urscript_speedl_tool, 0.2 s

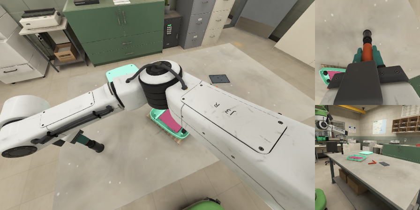R -325 459 134, 0 100 1, -94 0 34, 30. Base. Head -20 56. Camera 1398, 0 83 56, 100 0 0

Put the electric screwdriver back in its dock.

speedl(in_tool([0.001, 0.001, 0.015, 0.00, 0.00, 0.00]), a=5)
rq_move(254)
set_base([0.000, 0.000, 0.00])
set_head([0.00, 0.00])
